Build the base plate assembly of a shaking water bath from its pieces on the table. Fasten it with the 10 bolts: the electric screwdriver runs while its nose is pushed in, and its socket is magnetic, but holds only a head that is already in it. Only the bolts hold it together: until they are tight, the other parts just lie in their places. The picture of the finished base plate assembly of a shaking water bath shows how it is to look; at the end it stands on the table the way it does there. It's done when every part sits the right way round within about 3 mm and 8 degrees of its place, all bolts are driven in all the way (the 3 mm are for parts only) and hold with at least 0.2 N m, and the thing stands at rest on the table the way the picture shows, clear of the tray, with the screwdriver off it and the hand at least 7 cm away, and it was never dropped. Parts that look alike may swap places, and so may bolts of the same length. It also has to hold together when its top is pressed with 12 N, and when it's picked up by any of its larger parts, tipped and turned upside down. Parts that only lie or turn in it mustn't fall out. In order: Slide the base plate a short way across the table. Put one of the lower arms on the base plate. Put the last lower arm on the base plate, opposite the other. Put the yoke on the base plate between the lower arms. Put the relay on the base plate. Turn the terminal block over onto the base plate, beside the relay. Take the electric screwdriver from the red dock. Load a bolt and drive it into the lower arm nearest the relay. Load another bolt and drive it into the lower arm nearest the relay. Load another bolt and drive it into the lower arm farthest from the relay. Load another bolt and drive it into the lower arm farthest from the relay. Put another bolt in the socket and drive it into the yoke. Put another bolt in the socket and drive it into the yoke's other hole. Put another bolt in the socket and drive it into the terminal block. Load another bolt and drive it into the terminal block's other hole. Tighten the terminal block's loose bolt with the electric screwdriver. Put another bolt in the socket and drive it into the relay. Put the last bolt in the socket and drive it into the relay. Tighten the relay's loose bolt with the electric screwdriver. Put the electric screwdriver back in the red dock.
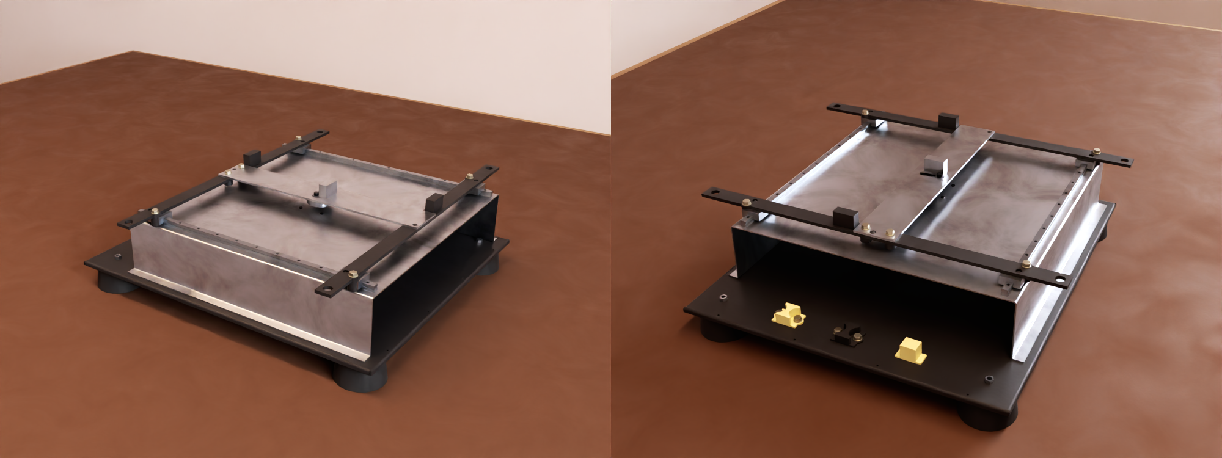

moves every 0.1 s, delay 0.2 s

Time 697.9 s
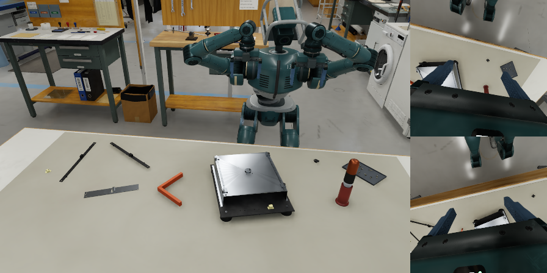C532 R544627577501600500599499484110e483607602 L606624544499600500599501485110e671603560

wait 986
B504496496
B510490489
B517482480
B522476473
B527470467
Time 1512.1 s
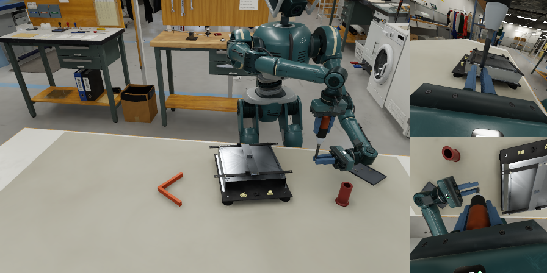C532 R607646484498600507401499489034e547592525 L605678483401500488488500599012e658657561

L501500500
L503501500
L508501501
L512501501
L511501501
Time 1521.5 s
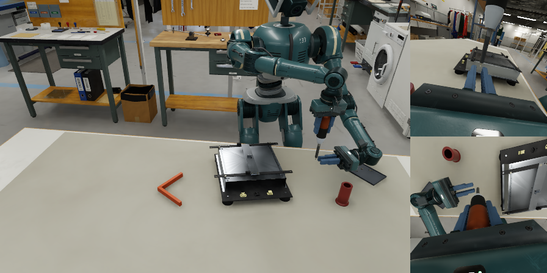C532 R607646484498600507401499489034e546592525 L610678483401500488488500599012e660657561

hold
hold
hold
hold
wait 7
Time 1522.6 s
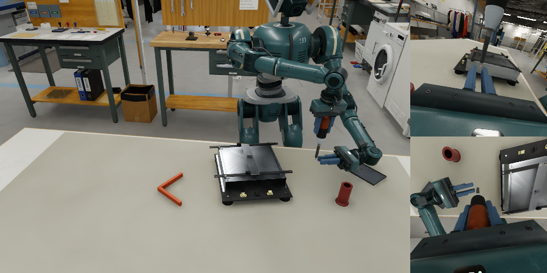C532 R607646484498600507401499489034e546592525 L610678483401500488488500599012e660657561

hold
hold
hold
hold
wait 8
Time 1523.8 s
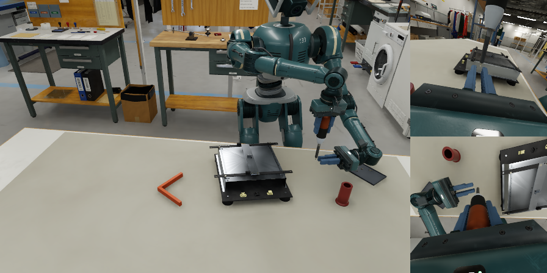C532 R607646484498600507401499489034e546592525 L610678483401500488488500599012e660657561

hold
hold
hold
hold
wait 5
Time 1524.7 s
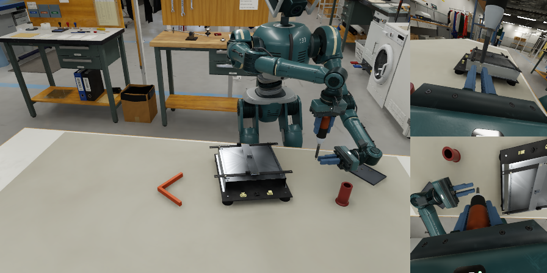C532 R607646484498600507401499489034e546592525 L610678483401500488488500599012e660657561

hold
hold
hold
hold
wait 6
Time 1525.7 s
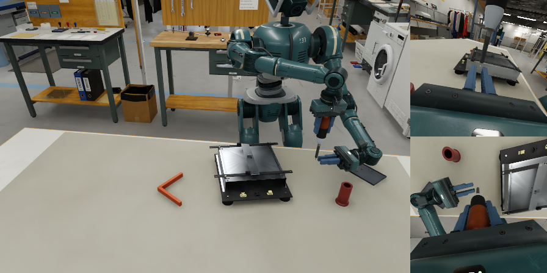C532 R607646484498600507401499489034e546592525 L610678483401500488488500599012e660657561

hold
hold
hold
hold
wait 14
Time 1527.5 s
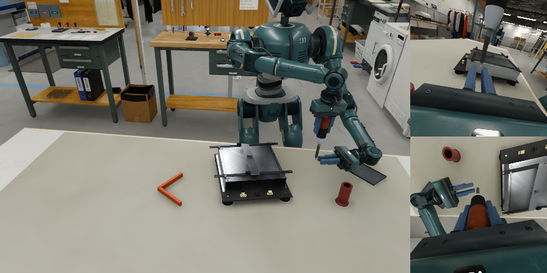C532 R607646484498600507401499489034e546592525 L610678483401500488488500599012e660657561

hold
hold
hold
hold
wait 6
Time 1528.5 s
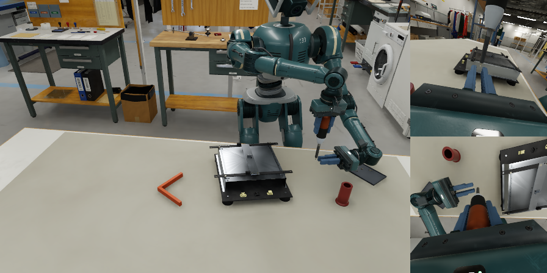C532 R607646484498600507401499489034e546592525 L610678483401500488488500599012e660657561

hold
hold
hold
hold
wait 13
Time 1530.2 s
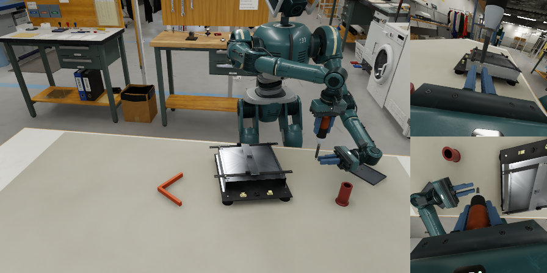C532 R607646484498600507401499489034e546592525 L610678483401500488488500599012e660657561

hold
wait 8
L501500500
L505500501
L510500502500501498503
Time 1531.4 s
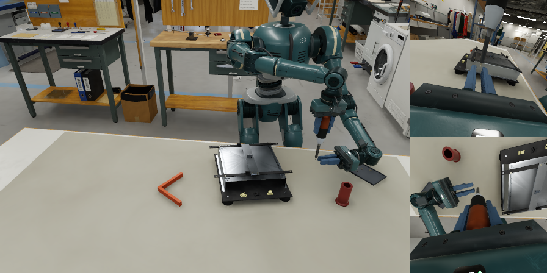C532 R607646484498600507401499489034e546592525 L610678483401500488488500599012e660657561

L520500503498501494500
L531500504496501488504
L542500505494501481500e534499511
L549499506492502474500
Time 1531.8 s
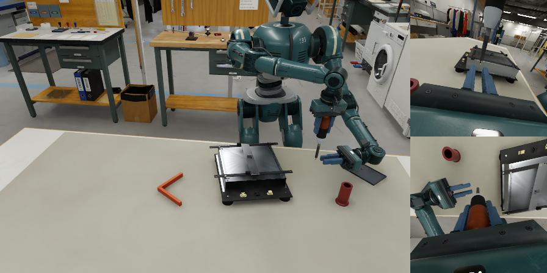C532 R607646484498600507401499489034e546592525 L616678484401505489489502599017e665657562

L551499506491504470500
L551498505491506467505
L549497504492507466500
L546497505492509466500
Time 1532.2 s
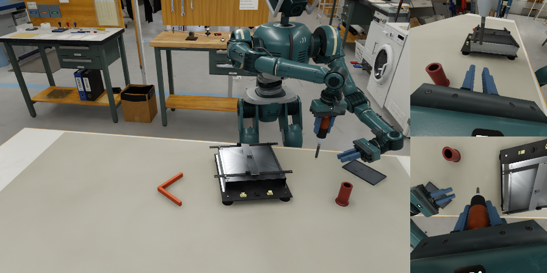C532 R607646484498600507401499489034e546592525 L636678486409540490496517599021e681653566

R500497500 L546496506493510466500
R501496500 L548494506494511466500
R501493501 L552493506496512466500
R500491501 L554493506498513467505
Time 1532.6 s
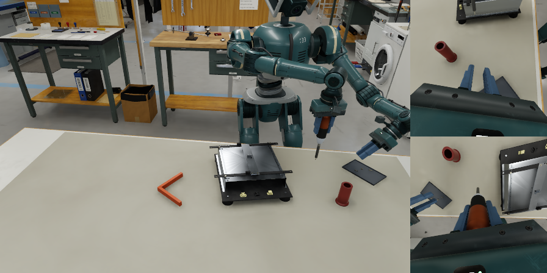C532 R607646484498600507401499489034e547591525 L656677488438578493519524595022e692644566

R499489501 L554493506499513469500
R499489500 L551493506500512472497
R500488500 L543494505501509478500
R500489500 L534494504501507485500
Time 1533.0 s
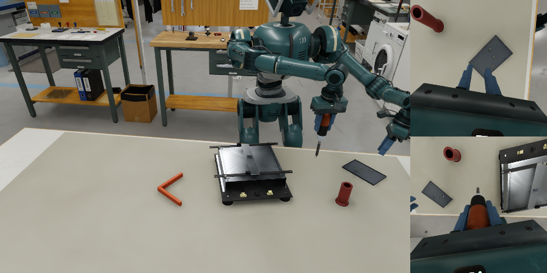C532 R607643484498600507401499489034e546589525 L678674490478598497545513588027e699635564

R500492501 L523495502501504491500
R499494501 L513496502500502495500
L505498501500501497500
hold
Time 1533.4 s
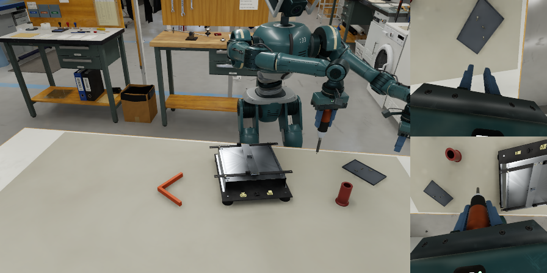C532 R607639485498600507401499489034e546588526 L691672492498600499554502584024e701632565

hold
hold
hold
hold
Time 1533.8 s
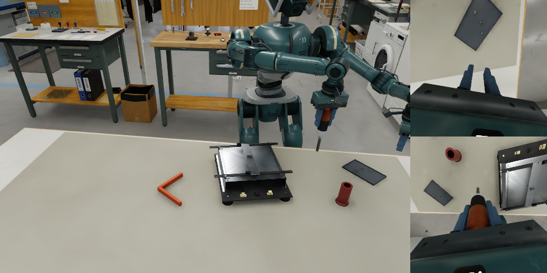C532 R607639485498600507401499489034e546588526 L692672492500600499555501584024e701632565

B500499497
B499497486
B498494469
B497490453
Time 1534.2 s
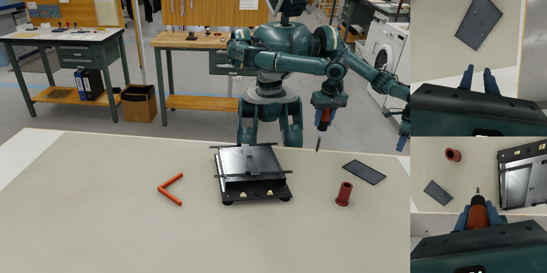C532 R605639484498600507400499490034e545588526 L690672490499600499556501583024e700632563

B497487440
B496485432
B496485428
B496486430
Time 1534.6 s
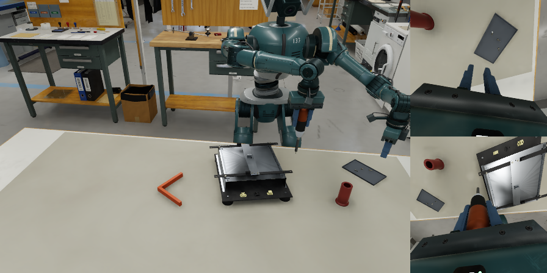C532 R578639485499600507400499507034e525588536 L662672477499600500568501573024e685632547

B496487437
B497489448
B498492464
B499496481
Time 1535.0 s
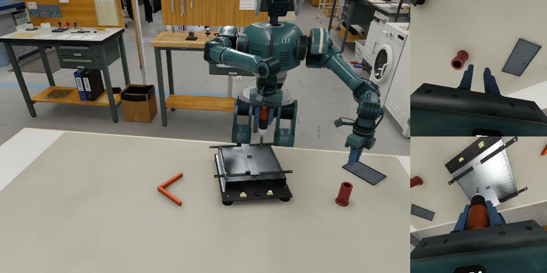C532 R547639491501600507403499525034e505588551 L629672468499600500581501559024e664632533

R502499499 B500498489
B502497483
B503494467
B504490450
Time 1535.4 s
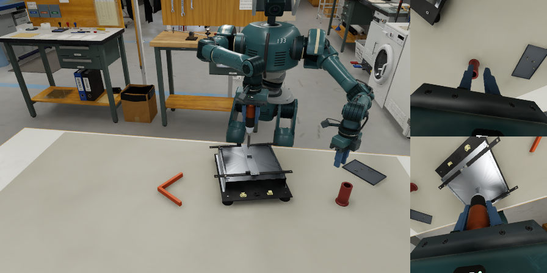C532 R540639493501600507405499530034e501588555 L620672466499600500583501555024e658632529

B505487438
B506486431
B506486429
B506487432
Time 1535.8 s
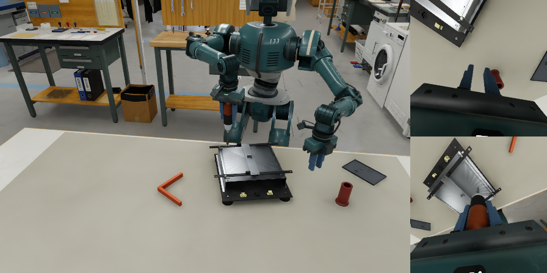C532 R513639501502600507411499545034e485588569 L588672461499600500591501540024e636632517

B505488440
B504490451
B502493466
B501497484
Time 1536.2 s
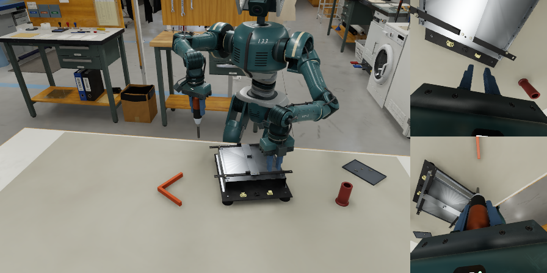C532 R489639513504600506419499559034e474588582 L556672462499600500597501525024e615632509

hold
hold
hold
hold
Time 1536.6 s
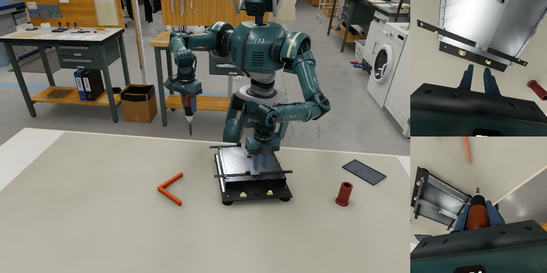C532 R483639517504600506422499562034e469588589 L548672463499600500598501521024e606632507

hold
hold
hold
hold
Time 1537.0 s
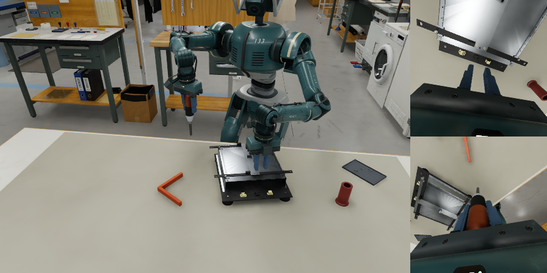C532 R483639517504600506422499562034e470588589 L548672463499600500598501521024e607632507

hold
hold
hold
hold
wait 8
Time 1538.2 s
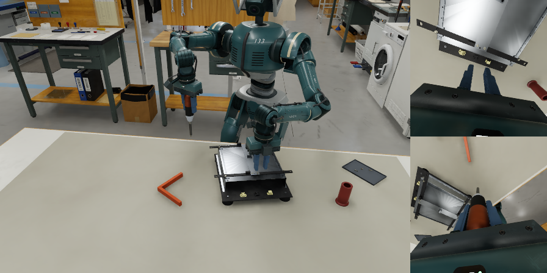C532 R483639517504600506422499562034e470588589 L548672463499600500598501521024e607632507

hold
hold
hold
hold
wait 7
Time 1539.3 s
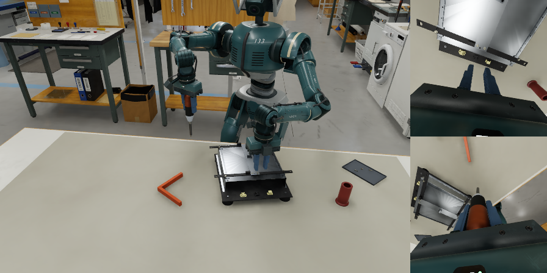C532 R483639517504600506422499562034e470588589 L548672463499600500598501521024e607632507

hold
hold
hold
hold
hold
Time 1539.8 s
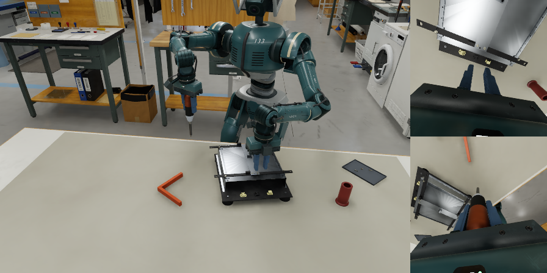C532 R483639517504600506422499562034e470588589 L548672463499600500598501521024e607632507

L500500500
L500504498
L500509495
L500517491
L499525489
L498532489
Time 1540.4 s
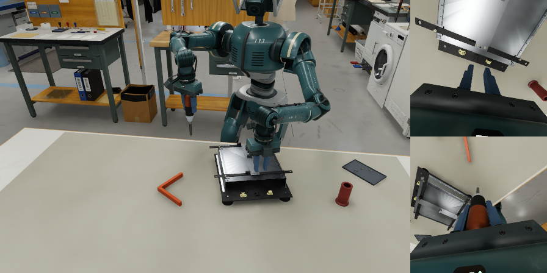C532 R483639517504600506422499562034e470588589 L548674461499600500598501521024e605632508

L498534491
L498530495
L500523497
L501515499
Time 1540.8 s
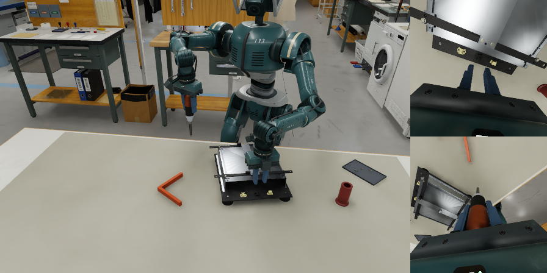C532 R483639517504600506422499562034e470588589 L547687457499600500598501521024e601635509

L501508499
hold
hold
hold
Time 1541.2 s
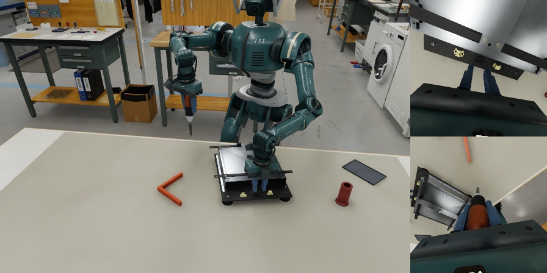C532 R483639517504600506422499562034e470588589 L548693456499600500598501521024e600636510

hold
hold
hold
hold
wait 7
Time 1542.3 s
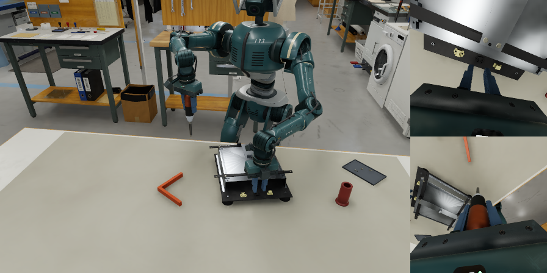C532 R483639517504600506422499562034e470588589 L548693456499600500598501521024e600636510

hold
hold
hold
hold
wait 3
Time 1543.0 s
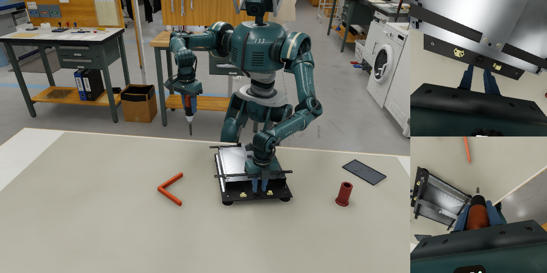C532 R483639517504600506422499562034e470588589 L548693456499600500598501521024e600636510

hold
hold
hold
hold
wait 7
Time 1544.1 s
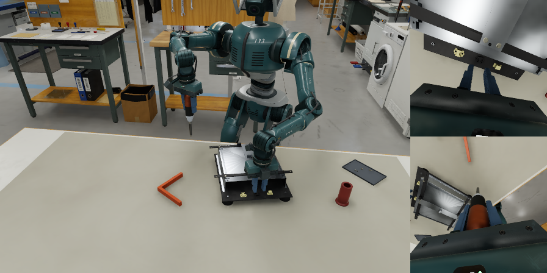C532 R483639517504600506422499562034e470588589 L548693456499600500598501521024e600636510

hold
hold
hold
hold
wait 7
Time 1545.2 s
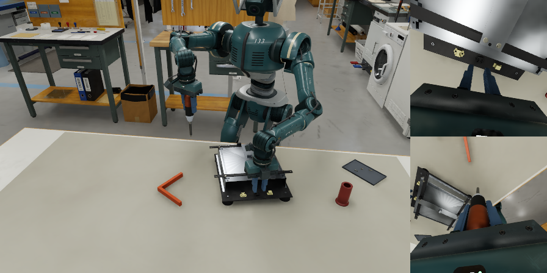C532 R483639517504600506422499562034e470588589 L548693456499600500598501521024e600636510

hold
hold
hold
hold
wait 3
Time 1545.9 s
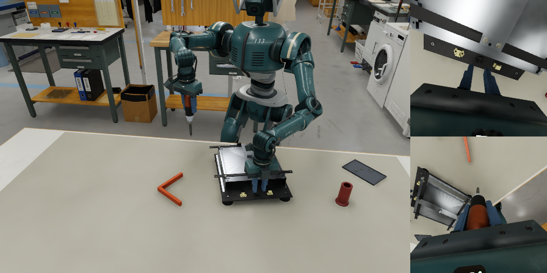C532 R483639517504600506422499562034e470588589 L548693456499600500598501521024e600636510

hold
hold
hold
hold
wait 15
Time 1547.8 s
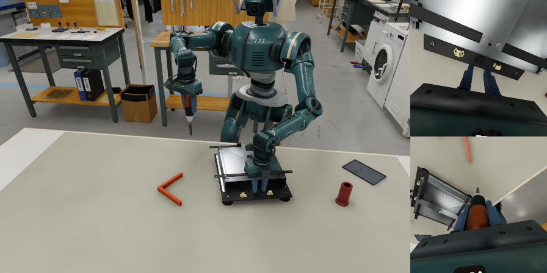C532 R483639517504600506422499562034e470588589 L548693456499600500598501521024e600636510

hold
hold
hold
hold
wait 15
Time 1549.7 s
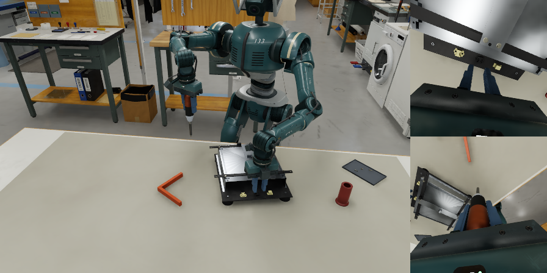C532 R483639517504600506422499562034e470588589 L548693456499600500598501521024e600636510

hold
hold
hold
hold
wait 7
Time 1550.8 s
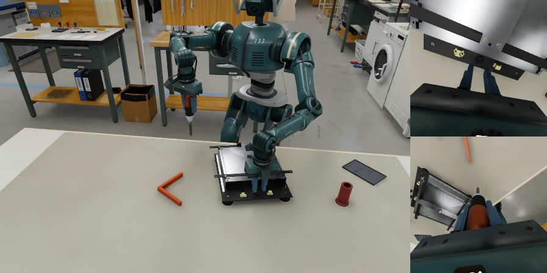C532 R483639517504600506422499562034e470588589 L548693456499600500598501521024e600636510

hold
hold
hold
hold
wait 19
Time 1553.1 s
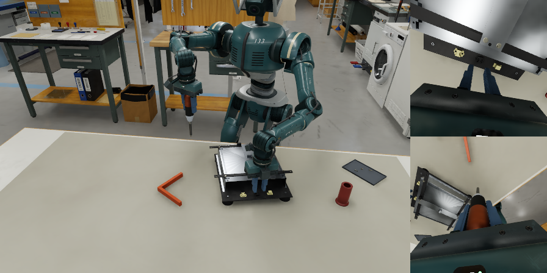C532 R483639517504600506422499562034e470588589 L548693456499600500598501521024e600636510

hold
hold
hold
hold
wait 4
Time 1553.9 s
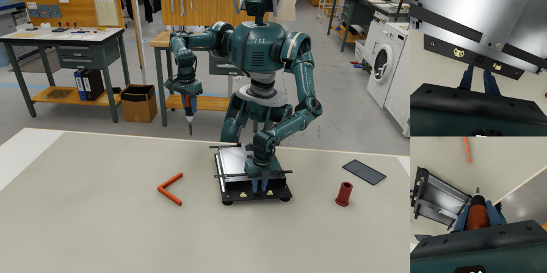C532 R483639517504600506422499562034e470588589 L548693456499600500598501521024e600636510

hold
hold
hold
hold
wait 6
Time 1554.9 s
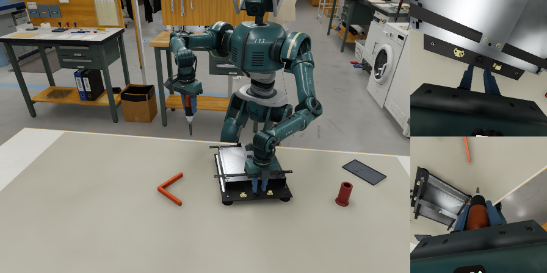C532 R483639517504600506422499562034e470588589 L548693456499600500598501521024e600636510

hold
hold
hold
hold
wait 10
